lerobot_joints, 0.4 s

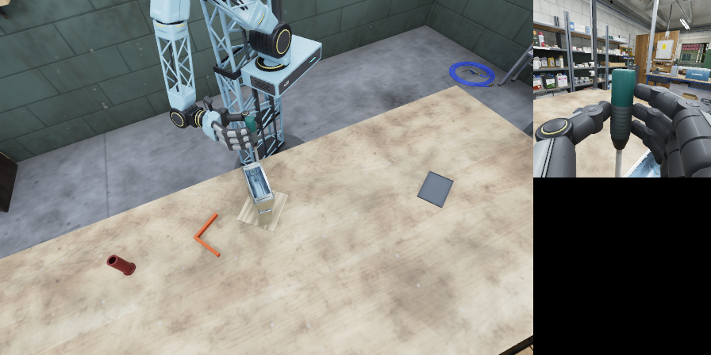R joints 90 37 -4 130 77 99 -77, 301 -430 363, 98 19 6, 19 -98 0, 25, tips 0 -26 175, 30 23 178, 0 23 178, -30 23 178. Torso joints 528. Base. Camera 770 -830 970, -42 39 -82, 78 62 -10
{"j1.pos": 90.2, "j2.pos": 36.7, "j3.pos": -3.9, "j4.pos": 129.7, "j5.pos": 77.3, "j6.pos": 99.1, "j7.pos": -77.1, "grip.pos": 17, "thumb_x.pos": 0.0, "thumb_y.pos": -25.7, "thumb_z.pos": 175.1, "index_x.pos": 30.3, "index_y.pos": 23.1, "index_z.pos": 177.6, "middle_x.pos": 0.0, "middle_y.pos": 22.9, "middle_z.pos": 177.6, "ring_x.pos": -30.3, "ring_y.pos": 22.6, "ring_z.pos": 178.0, "t1.pos": 528.3, "forward.pos": 0.0, "left.pos": 0.0, "turn_left.pos": 0.0}

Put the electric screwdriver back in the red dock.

{"j1.pos": 90.2, "j2.pos": 32.9, "j3.pos": -4.0, "j4.pos": 129.7, "j5.pos": 78.7, "j6.pos": 99.6, "j7.pos": -73.3, "grip.pos": 7, "thumb_x.pos": 0.0, "thumb_y.pos": -4.9, "thumb_z.pos": 167.1, "index_x.pos": 30.3, "index_y.pos": 9.7, "index_z.pos": 173.2, "middle_x.pos": 0.0, "middle_y.pos": 9.8, "middle_z.pos": 173.2, "ring_x.pos": -30.3, "ring_y.pos": 8.8, "ring_z.pos": 173.2, "t1.pos": 528.7, "forward.pos": 0.0, "left.pos": 0.0, "turn_left.pos": 0.0}
